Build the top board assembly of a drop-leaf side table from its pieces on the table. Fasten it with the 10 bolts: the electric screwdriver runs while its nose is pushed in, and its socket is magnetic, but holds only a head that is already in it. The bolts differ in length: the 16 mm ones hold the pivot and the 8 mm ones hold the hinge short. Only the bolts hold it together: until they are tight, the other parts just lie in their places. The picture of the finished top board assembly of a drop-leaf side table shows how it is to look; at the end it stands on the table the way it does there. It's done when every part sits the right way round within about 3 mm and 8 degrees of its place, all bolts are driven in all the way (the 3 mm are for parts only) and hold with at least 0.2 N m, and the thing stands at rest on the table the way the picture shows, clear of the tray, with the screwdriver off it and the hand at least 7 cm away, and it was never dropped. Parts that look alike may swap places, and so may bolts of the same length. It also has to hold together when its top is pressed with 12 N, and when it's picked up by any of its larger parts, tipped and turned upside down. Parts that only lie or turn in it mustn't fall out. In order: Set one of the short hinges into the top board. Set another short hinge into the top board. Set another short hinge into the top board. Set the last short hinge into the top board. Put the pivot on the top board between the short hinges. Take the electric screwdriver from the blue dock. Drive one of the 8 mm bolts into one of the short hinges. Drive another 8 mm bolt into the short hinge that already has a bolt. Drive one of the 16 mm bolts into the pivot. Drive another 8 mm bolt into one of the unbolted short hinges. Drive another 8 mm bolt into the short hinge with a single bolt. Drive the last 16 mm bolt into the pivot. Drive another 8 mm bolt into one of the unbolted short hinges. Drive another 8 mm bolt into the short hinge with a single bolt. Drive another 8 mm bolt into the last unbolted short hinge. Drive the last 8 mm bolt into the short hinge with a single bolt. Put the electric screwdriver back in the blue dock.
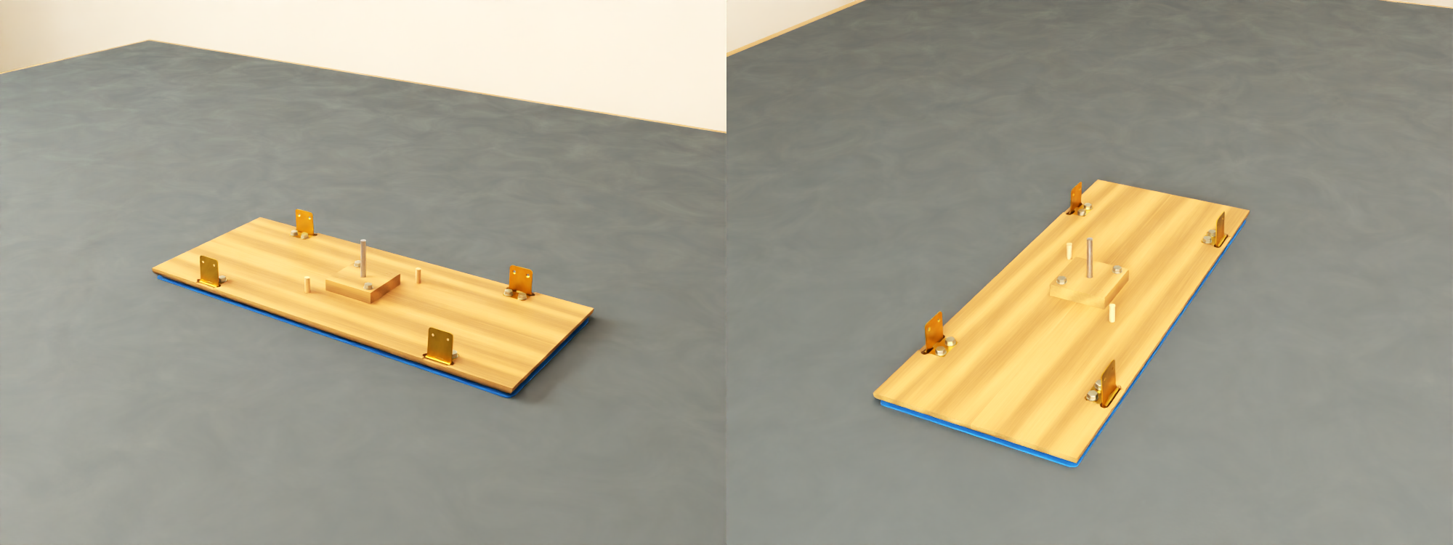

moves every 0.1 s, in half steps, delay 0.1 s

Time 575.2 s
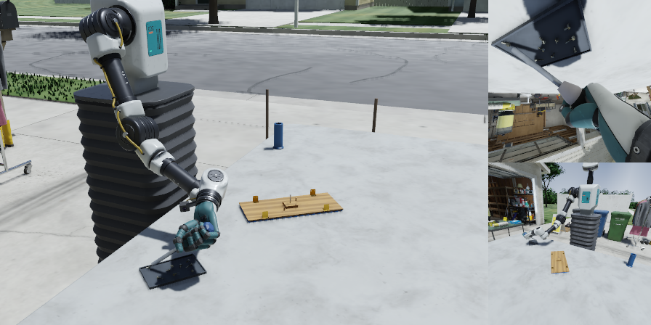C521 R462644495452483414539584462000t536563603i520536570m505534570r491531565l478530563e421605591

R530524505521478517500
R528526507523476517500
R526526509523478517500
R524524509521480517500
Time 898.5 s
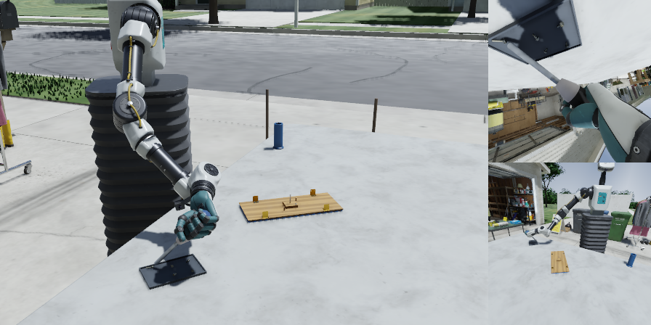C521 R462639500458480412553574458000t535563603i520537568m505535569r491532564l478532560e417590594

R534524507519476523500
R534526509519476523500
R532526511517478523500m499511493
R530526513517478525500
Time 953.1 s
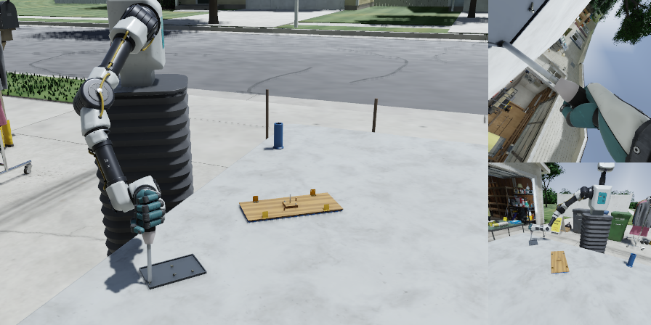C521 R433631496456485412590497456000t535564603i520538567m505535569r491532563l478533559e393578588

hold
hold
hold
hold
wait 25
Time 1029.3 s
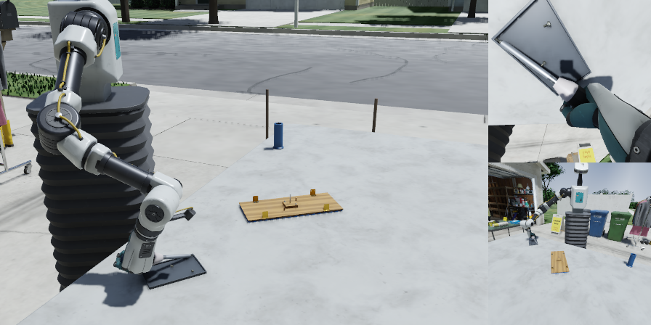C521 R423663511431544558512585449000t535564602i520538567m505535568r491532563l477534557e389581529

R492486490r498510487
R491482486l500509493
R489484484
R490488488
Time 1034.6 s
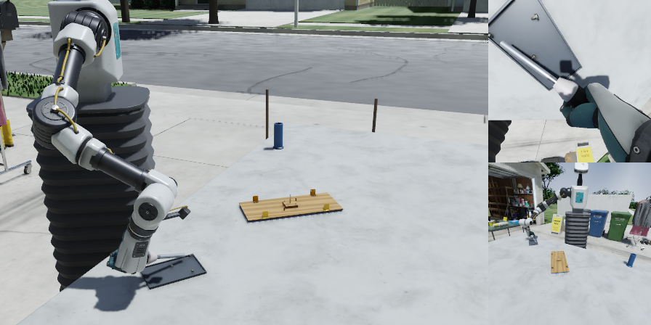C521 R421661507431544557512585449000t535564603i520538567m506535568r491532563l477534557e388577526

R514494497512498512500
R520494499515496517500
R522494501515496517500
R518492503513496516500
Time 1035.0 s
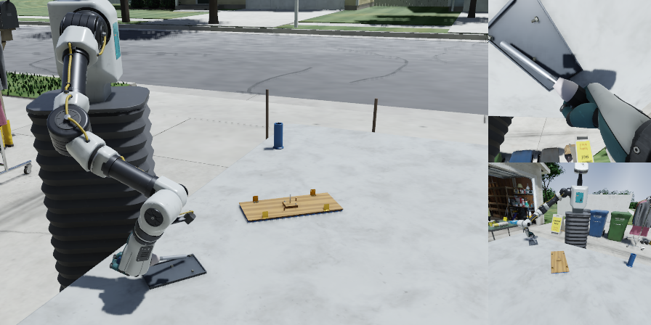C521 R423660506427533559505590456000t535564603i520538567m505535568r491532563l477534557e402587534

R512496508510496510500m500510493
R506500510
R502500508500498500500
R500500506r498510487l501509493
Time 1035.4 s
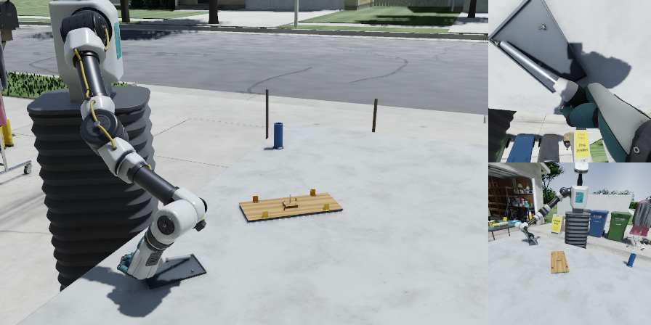C521 R426660507424524560500592462000t535564602i520538567m505535568r491532563l477534557e413589540

R502498508
R502498512
R491496522498512500500
R483496535498522500500
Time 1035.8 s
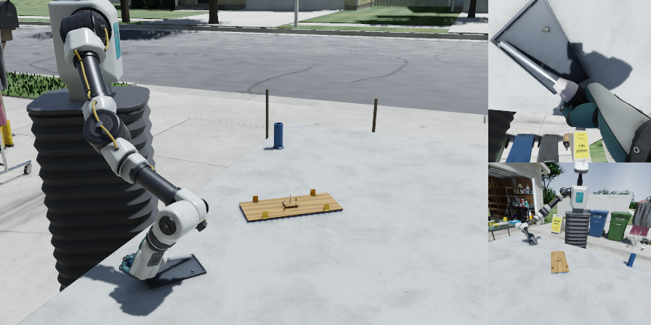C521 R426661508424525560500592462000t535564603i520538567m505535568r490532563l477534557e410589539

R485496533498518500500
R495496522r499510487
hold
hold
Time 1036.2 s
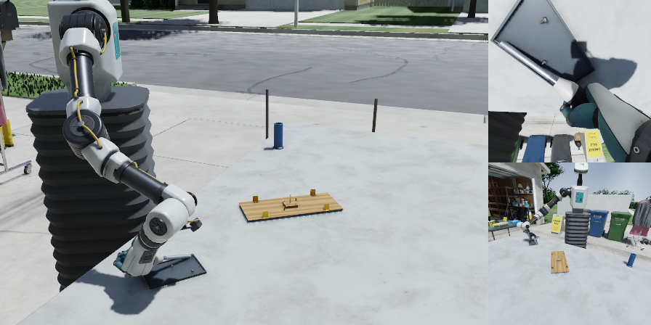C521 R424661513431525568496592462000t535564603i520538567m505535568r490532563l477534557e402588536

R502494504
R500492502r500510487
R498492500
R494490498
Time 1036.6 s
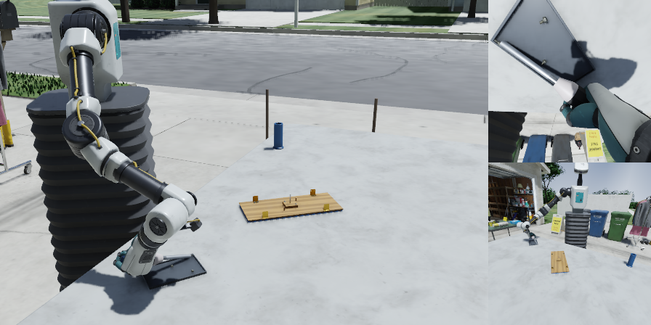C521 R424661512431525568496592462000t535564603i520538567m505535568r491532563l477534557e402588535

R492486492m500510493
R490482488
R489484486500500500500
R489486486
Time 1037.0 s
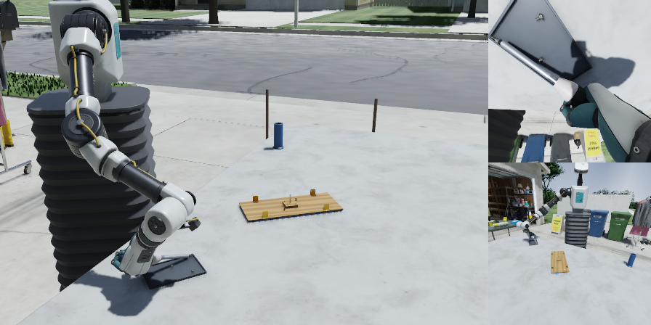C521 R422659510431525568495592462000t535564602i520538567m505535568r491532563l477534557e401586534

R492490492
hold
Rr499510487
hold
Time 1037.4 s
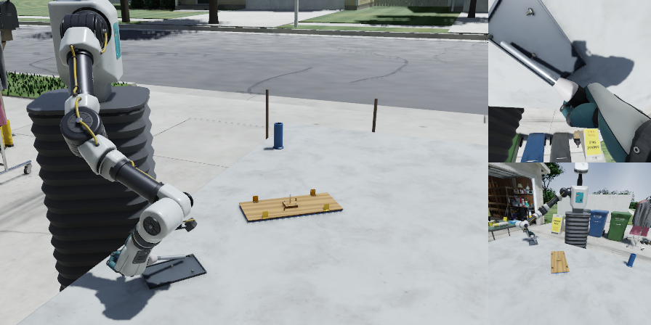C521 R421658508431524568495592462000t535564602i520538567m505535568r491532563l477534557e401586533

hold
hold
hold
hold
hold
Rr498510488
Ri500509490
hold
hold
hold
Ri501509490
hold
Rr499510487
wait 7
Rr500510487
hold
hold
hold
hold
hold
Rl501509494
Rr499510487
hold
hold
Ri502508490
Rm500509492
hold
hold
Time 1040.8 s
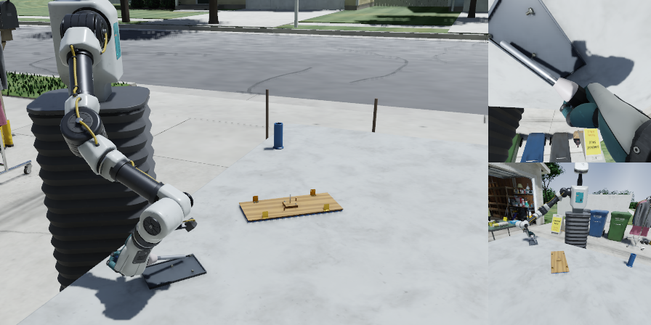C521 R421658508431524568495592462000t535564602i521538567m506535568r490532563l477534557e401586534

Ri501509491r498510488
Rm500510493
hold
hold
Ri500509491
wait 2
Rr499510487
Rl500509494
hold
R502498500494496492500
R504504500487488486500
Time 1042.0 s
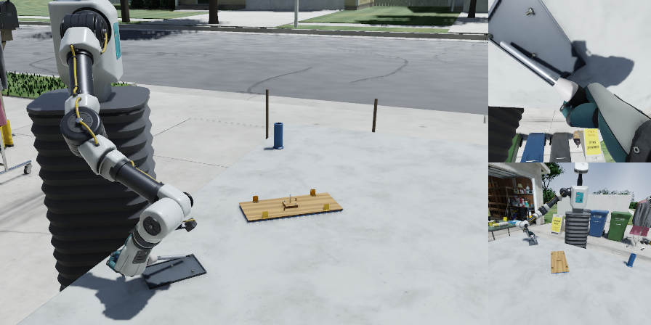C521 R421658508430526567497592461000t535564602i520538567m506535568r491532563l477534557e400585533

R504508498481484481500
R506508498481484479500
R508506496481484477500i501508490r500510487
R510506496481484477500
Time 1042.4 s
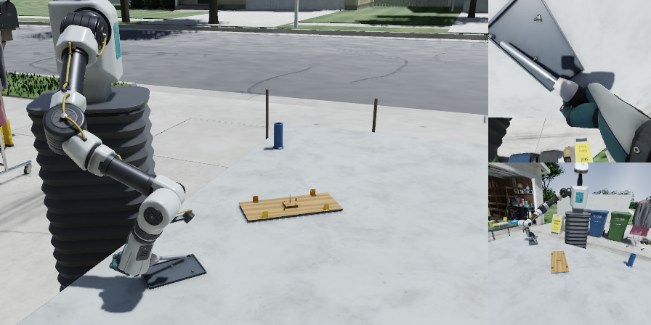C521 R422662507428544554514585450000t535564602i520538567m506535568r491532563l477534557e390581528

R512506496481484479500
R512508494483484479500
R510506498487490484500
R506506504
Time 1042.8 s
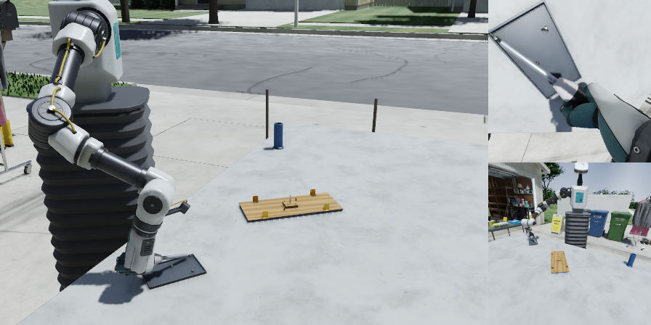C521 R424665505430558540530576443000t535564602i520538567m506535568r491532563l477534557e384576525

R506504504
R504502504
R504498504m499510493r499510487
R504496506
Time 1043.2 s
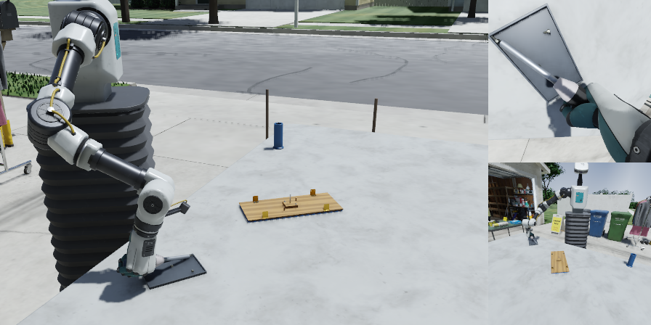C521 R425666505430559540531576442000t535564602i520538567m505535568r491532563l477534557e384578526

R497496516500506500500
R489496526500514500500
R489496524498514498500l501509493
R495496516
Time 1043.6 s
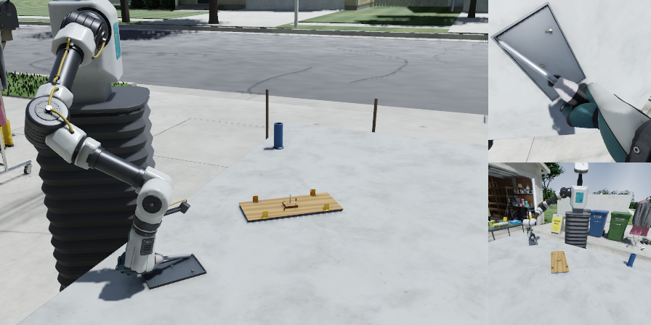C521 R424666509434560545527575440000t535564602i520538567m505535568r491532563l477534557e382575525

R502496508500502500500
hold
R502494502m500510494
R500492500
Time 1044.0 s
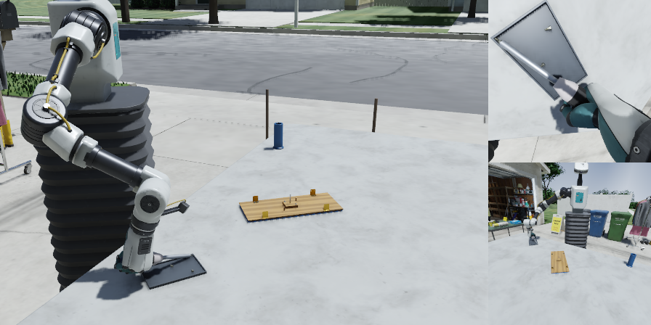C521 R424666510434560546526576440000t535564602i520538567m505535568r491532563l477534557e382575525

R498490498l501509494
R496490496
R494488492
R492486488
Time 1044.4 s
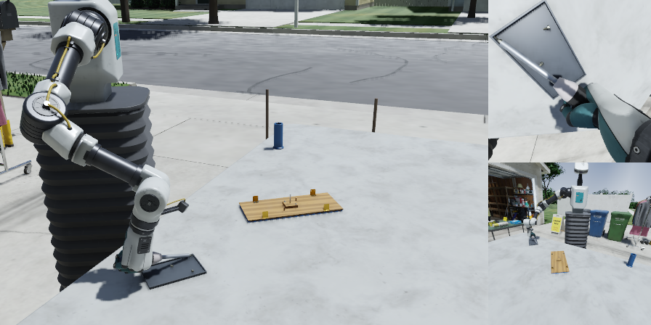C521 R423665509434559546526576440000t535564602i520538567m505535568r491532563l477534557e382573524

R491484486
R491484486i501509491
R492488492
R498492498r498510488
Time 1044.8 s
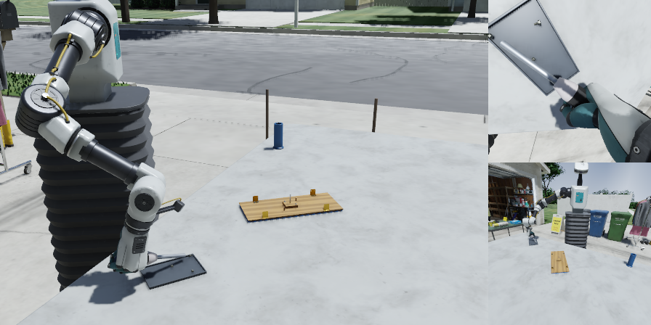C521 R421663505434559546526576440000t535564602i520538567m505535568r491532563l477534557e382568521

Rm500510493
hold
hold
Rr499510487
hold
hold
hold
hold
hold
hold
hold
Rr500510487
hold
hold
Ri501508490
hold
hold
Rr499510487
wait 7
Ri500508490
hold
hold
hold
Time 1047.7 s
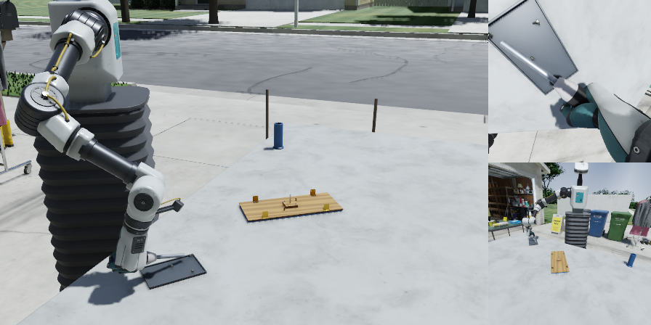C521 R421663505434559546526576440000t535564602i520538567m505535568r491532563l477534557e382568521

hold
hold
Rr498510487
hold
hold
hold
Rr499510487
hold
hold
hold
Ri501508490
hold
Rr500510487
Rm500509492
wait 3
R502496500498498496500m500510493
R508502496490490490500
R514508491485482483500r499510487
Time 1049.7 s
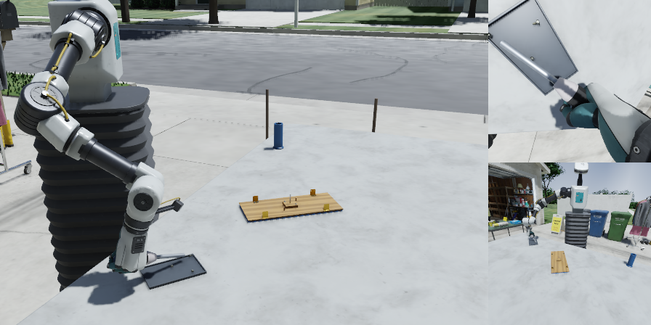C521 R421664505434562542530573439000t535564602i520538567m506535568r491532563l477534557e382567521

R518510489481478479500
R520510489481478479500
R522508491481478479500
R520506493483480479500
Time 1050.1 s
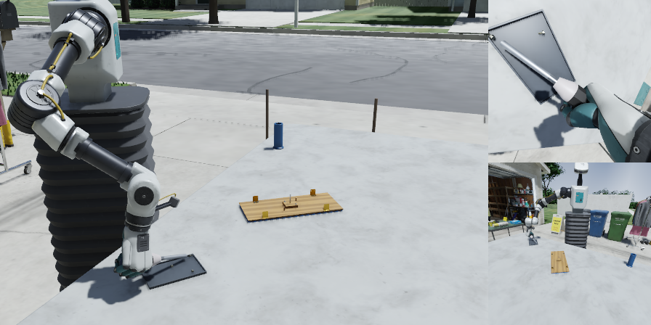C521 R425667501438575523549560436000t535564602i520538567m506535568r491532563l477534557e378566521

R516504499491488486500
R510504504
R506502504
R504500504l500509494
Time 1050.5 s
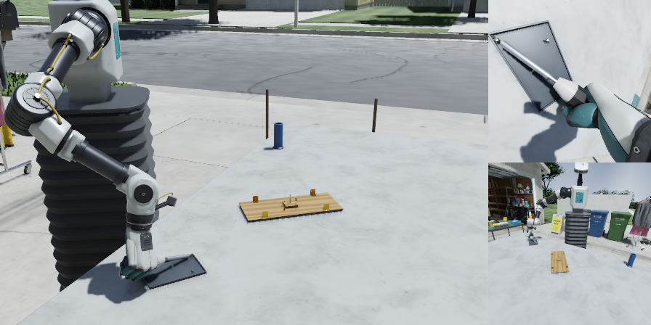C521 R428669501442579517555554437000t535564602i520538567m506535568r491532563l477534557e377569522

R504498506498500500500
R503496514498502500500
R489496528500516500500i501509491
R477496535500526500500
